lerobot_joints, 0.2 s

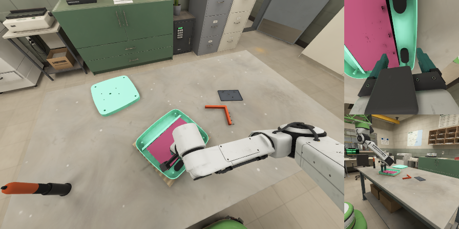R joints 60 54 -122 140 44 -99 146, 614 88 826, 1 1 -100, -86 -51 -1, 80. Torso joints 451. Base. Head -20 56. Camera 509 171 1360, 52 -19 -83, -34 -94 0
{"j1.pos": 60.1, "j2.pos": 54.5, "j3.pos": -122.3, "j4.pos": 140.2, "j5.pos": 44.0, "j6.pos": -99.3, "j7.pos": 146.1, "grip.pos": 85, "t1.pos": 451.4, "forward.pos": 0.0, "left.pos": 0.0, "turn_left.pos": 0.0, "pan.pos": -19.9, "tilt.pos": 56.1}

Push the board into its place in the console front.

{"j1.pos": 61.3, "j2.pos": 52.3, "j3.pos": -123.0, "j4.pos": 140.7, "j5.pos": 42.2, "j6.pos": -101.2, "j7.pos": 152.0, "grip.pos": 85, "t1.pos": 451.4, "forward.pos": 0.0, "left.pos": -0.1, "turn_left.pos": 0.0, "pan.pos": -19.8, "tilt.pos": 56.1}
